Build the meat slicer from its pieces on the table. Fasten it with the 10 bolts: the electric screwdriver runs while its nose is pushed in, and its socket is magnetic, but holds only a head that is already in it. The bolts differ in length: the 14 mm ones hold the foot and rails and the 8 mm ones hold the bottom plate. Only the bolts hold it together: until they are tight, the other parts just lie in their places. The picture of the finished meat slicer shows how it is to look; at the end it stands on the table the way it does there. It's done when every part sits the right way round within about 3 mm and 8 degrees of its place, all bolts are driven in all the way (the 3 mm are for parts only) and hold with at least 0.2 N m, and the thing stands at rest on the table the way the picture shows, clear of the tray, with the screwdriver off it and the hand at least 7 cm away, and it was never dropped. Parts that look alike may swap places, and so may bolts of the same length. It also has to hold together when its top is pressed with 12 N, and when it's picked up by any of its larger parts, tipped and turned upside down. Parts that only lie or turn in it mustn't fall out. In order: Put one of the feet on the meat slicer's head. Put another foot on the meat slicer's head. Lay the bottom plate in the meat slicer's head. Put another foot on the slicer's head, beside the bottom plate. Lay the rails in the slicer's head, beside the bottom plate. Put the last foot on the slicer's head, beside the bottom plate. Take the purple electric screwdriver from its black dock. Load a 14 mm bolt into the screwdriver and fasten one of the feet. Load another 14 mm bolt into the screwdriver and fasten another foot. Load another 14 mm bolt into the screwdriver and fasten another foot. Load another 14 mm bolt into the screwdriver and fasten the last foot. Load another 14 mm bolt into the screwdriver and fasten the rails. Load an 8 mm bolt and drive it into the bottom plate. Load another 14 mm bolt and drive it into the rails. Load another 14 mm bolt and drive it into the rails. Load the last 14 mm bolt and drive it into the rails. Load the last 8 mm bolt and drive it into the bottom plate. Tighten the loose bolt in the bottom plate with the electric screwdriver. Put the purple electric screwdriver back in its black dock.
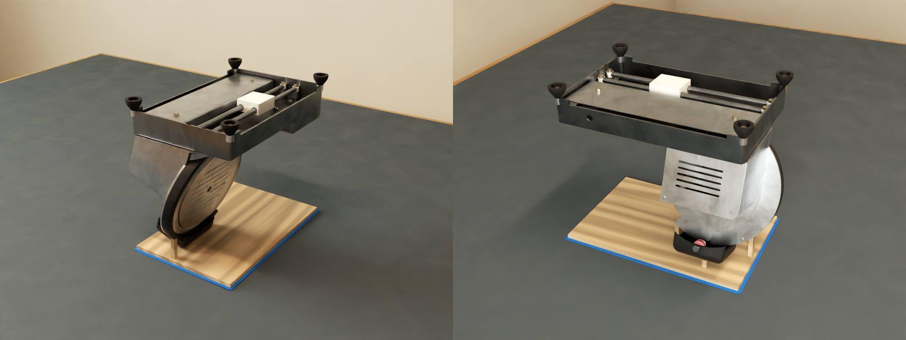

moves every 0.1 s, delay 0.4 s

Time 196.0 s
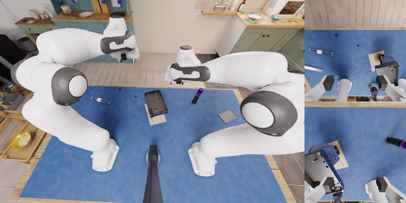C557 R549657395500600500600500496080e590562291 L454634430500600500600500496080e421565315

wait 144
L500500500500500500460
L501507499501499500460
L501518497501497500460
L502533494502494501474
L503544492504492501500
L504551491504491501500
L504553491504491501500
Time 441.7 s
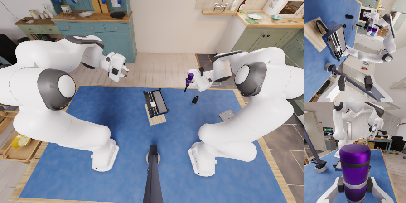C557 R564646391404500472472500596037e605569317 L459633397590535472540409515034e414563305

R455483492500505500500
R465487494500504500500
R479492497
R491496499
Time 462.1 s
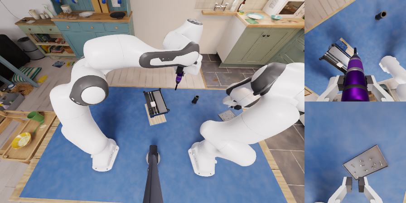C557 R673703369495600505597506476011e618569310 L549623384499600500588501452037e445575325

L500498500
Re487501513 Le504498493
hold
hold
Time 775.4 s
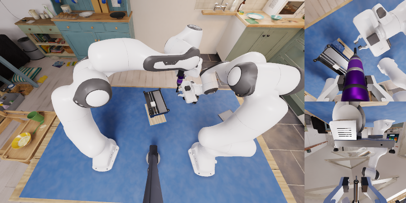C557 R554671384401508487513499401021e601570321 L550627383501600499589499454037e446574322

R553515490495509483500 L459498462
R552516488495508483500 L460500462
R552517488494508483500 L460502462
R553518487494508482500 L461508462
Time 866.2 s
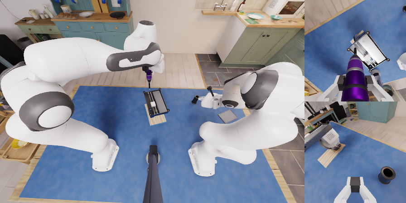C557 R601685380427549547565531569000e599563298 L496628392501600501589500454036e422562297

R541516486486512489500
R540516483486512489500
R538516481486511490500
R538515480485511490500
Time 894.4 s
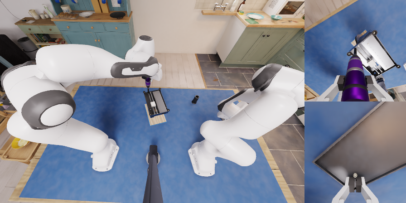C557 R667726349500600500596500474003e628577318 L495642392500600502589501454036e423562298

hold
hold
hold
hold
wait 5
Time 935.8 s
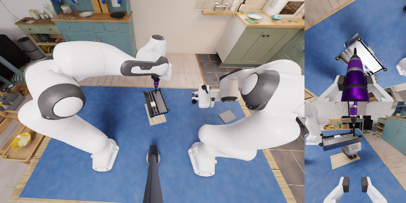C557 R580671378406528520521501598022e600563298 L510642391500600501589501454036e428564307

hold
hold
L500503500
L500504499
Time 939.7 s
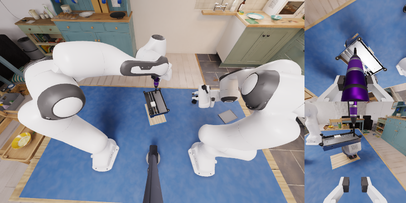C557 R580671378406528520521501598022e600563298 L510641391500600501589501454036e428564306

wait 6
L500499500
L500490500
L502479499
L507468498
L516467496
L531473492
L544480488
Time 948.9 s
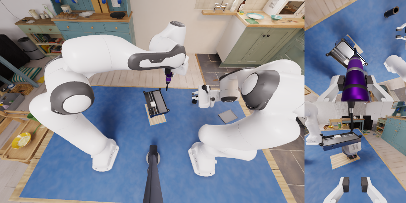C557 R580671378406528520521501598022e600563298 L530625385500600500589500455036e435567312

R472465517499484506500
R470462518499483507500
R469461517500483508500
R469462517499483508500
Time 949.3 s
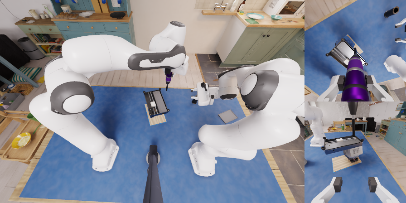C557 R576666380404525513514501599056e599563299 L530625385500600500589500455036e435567312

R468462516499483508500
R465464513499483508500
R462468509500483508500
R459474502500483508500
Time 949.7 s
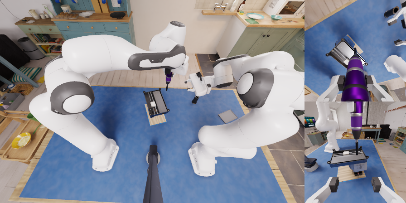C557 R563651387402516489489503599062e599564304 L530625385500600501589500455036e435567312

R460482495499485507500
R468490491499491505500
R478497491
R490500494500500501500
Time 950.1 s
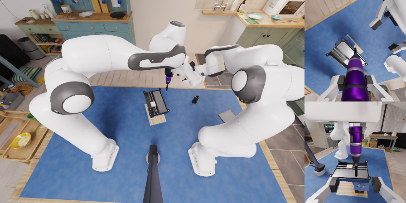C557 R549636392407506464464502593062e598566312 L530625385500600501589500455036e435567312

hold
hold
R500500501
hold
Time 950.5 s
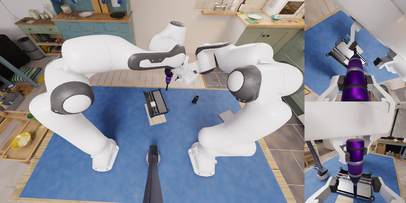C557 R537633389411501454454500589062e596568315 L530625385500600500589500455036e435567312

R500500500
hold
hold
hold
hold
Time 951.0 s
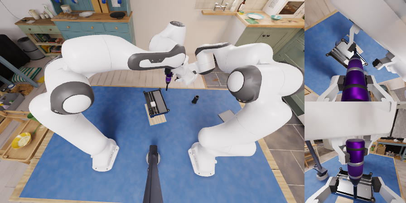C557 R536633388411501454454500589062e596568315 L530625385500600500589500455036e435567312

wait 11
R497500498
R488500494
R482499491
R481499491
R486500493
R489500494
R494500496500500500460
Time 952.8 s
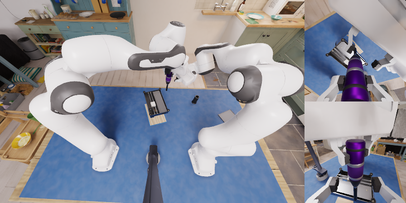C557 R535633387411501454454500589062e595567314 L530625385500600500589500455036e435567312

R497500499500500500460
R499500500500500500460
R500500500500500500460
R501500500500500500460
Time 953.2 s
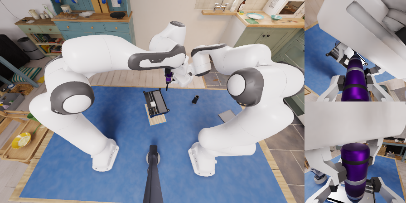C557 R528633384411501454454500589062e593566312 L530625385500600500589500455036e435567312

R501500500500500500490
R500500500500500500490
R500500500500500500490 L500499500
hold
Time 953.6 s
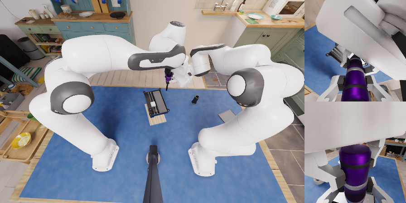C557 R527633384411501454454500589037e593566312 L530625385500600501589500455036e435567312

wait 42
L500500500500500500525
hold
hold
L500500500
L500497500
L500490500
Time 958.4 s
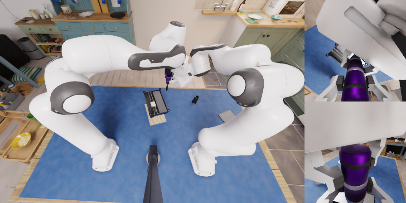C557 R527633384411501454454500589037e593566312 L530625385500600501589500455048e435567312

L500481500
L500474500
L500472500
L500475500
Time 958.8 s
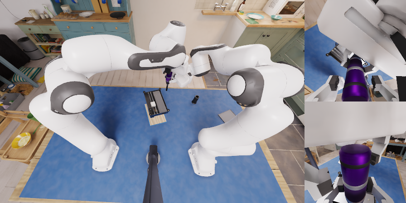C557 R527633384411501454454500589037e593566312 L530624385500600500589500455061e435567312

L500481500
L500490500
hold
hold
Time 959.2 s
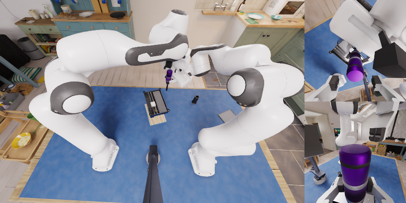C557 R527633384411501454454500589037e593566312 L530614385500600501589500455061e435567312

hold
hold
hold
hold
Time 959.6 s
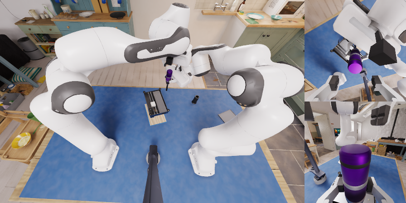C557 R527633384411501454454500589037e593566312 L530610385500600501589500455061e435567313

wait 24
R502500501
R511503502500501500500
R523507505500502500500
R537511507500504500500
R546514509500504500500
R552516510500505500500
R552517510500504500500
R552516510500504500500
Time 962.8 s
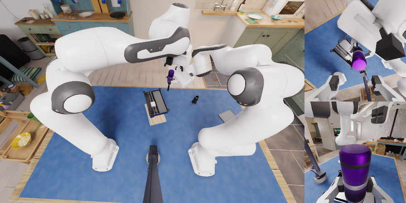C557 R532634385411501455455500589037e594567312 L530610385500600501589500455061e435567313

R552516510500504500500
R553516510500505500500
R552517510500505500500
R552518510499504500500
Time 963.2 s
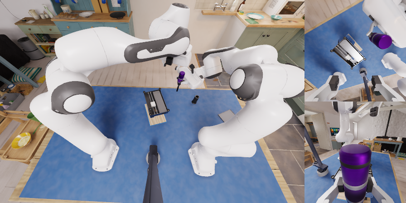C557 R552641388408501461461500592037e600568316 L530610385500600501589500455061e435567313

R551520510499504500500
R550522510500505500500
R547526510500505500500
R541533508500504501500
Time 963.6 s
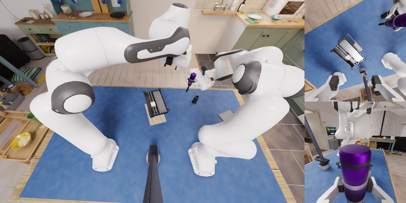C557 R574647393405501468468500595037e607572322 L530610385500600501589500455061e435567313

R532539506500504501500
R518539504500503500500
R506535502
R499532500
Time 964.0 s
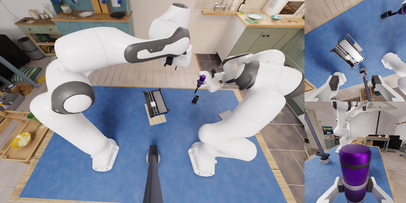C557 R595657397403501474474500597037e616578329 L530610385500600501589500455061e435567313

R499533500
R499532500
R499532500
R500529500
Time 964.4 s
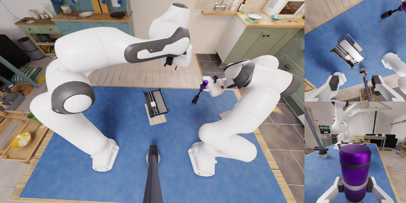C557 R604672398402500478478500598037e623588337 L530610385500600501589500455061e435567313

R500525500
R500516500
R500508500
R500503500
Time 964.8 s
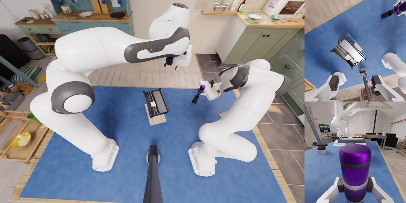C557 R604686398403500478478500597037e626595342 L530610385500600501589500455061e435567313

R500501500
R500501500
hold
hold
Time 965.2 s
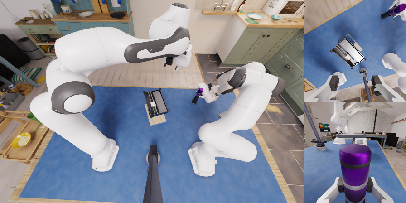C557 R604694398402500478478500598037e628600345 L530610385500600501589500455061e435567313

hold
Re508500495
hold
hold
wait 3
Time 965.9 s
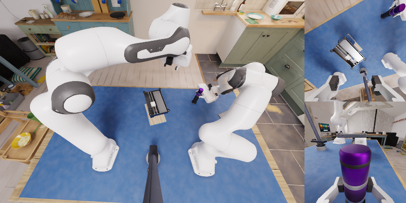C557 R604694398403500478478500597037e629600345 L530610385500600500589500455061e435567313

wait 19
R500500500500500500525
hold
hold
hold
hold
hold
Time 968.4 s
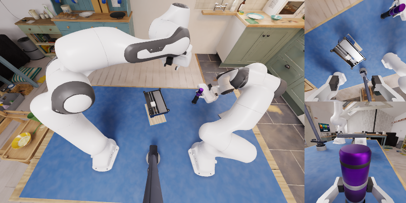C557 R604694398402500478478500598037e630600344 L530610385500600500589500455061e435567313

R500500500
R507500502
R515500504
R524501505
R527501506
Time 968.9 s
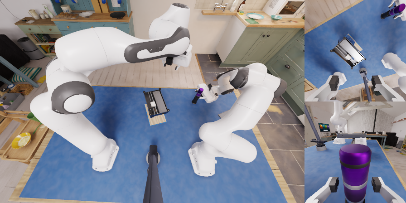C557 R604694398402500478478500598062e630600344 L530610385500600500589500455061e435567313

R527500506
R522500505
R513500503
hold
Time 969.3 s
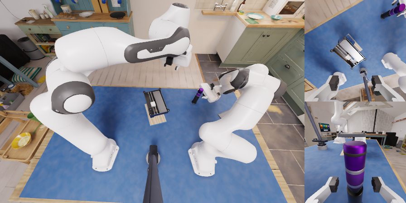C557 R611694400402501478478500598062e632602344 L530610385500600501589500455061e435567313

hold
hold
hold
Re513500491
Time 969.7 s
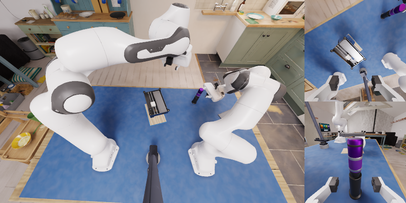C557 R619694402402501478478500598062e636606345 L530610385500600501589500455061e435567313

hold
hold
hold
hold
hold
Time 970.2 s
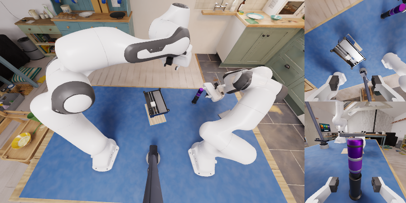C557 R618694402402500478478500598062e637606343 L530610385500600501589500455061e435567313

hold
hold
hold
hold
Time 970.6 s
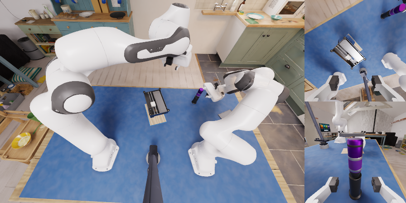C557 R618694402402500478478500598062e639607342 L530610385500600501589500455061e435567313

hold
hold
hold
hold
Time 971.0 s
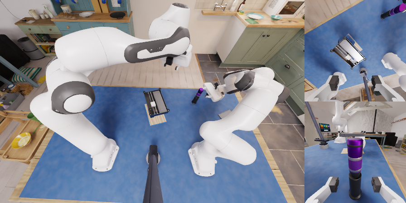C557 R618694402402500478478500598062e639606342 L530610385500600500589500455061e435567313

hold
hold
hold
hold
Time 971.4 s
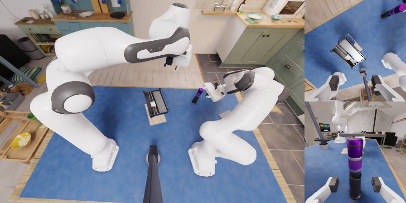C557 R618694402402500478478500598062e639606342 L530610385500600500589500455061e435567313

done
